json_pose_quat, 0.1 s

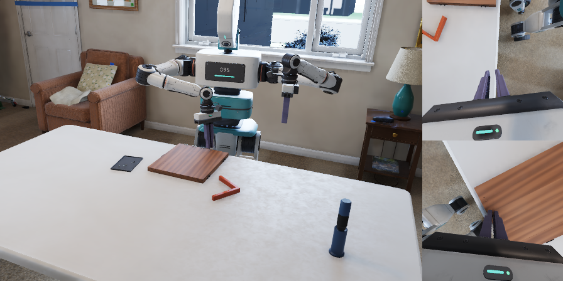R 336 -26 46, 12 12 -99, 71 -71 0, 6. L 390 321 235, 0 0 -100, -100 0 0, 16. Base. Camera 2025 326 767, -91 -19 -37, -21 98 3
{"right": {"position": [0.336, -0.026, 0.046], "rotation": [0.032, -0.921, -0.381, -0.077], "gripper": 0.006}, "left": {"position": [0.390, 0.321, 0.235], "rotation": [0.000, 0.707, -0.707, 0.002], "gripper": 0.016}, "base": [0.000, 0.000, 0.000]}

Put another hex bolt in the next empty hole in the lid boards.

{"right": {"position": [0.336, -0.026, 0.043], "gripper": 0.000}}
